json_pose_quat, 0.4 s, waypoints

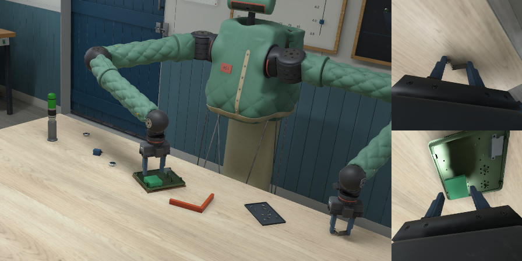R 715 7 70, -1 -2 -100, -90 44 0, 61. L 526 711 17, -1 -1 -100, -51 86 0, 47. Base. Camera 2083 1066 898, -79 -51 -35, -57 82 9
{"right": {"position": [0.715, 0.007, 0.070], "rotation": [0.008, 0.530, -0.848, 0.004], "gripper": 0.061}, "left": {"position": [0.526, 0.711, 0.017], "rotation": [0.007, 0.265, -0.964, 0.002], "gripper": 0.047}, "base": [0.000, 0.000, 0.000]}

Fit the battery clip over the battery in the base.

{"right": {"position": [0.715, 0.008, 0.077], "rotation": [0.006, 0.531, -0.847, 0.005], "gripper": 0.032}, "left": {"position": [0.528, 0.708, 0.035], "rotation": [0.001, 0.261, -0.965, 0.003], "gripper": 0.043}}
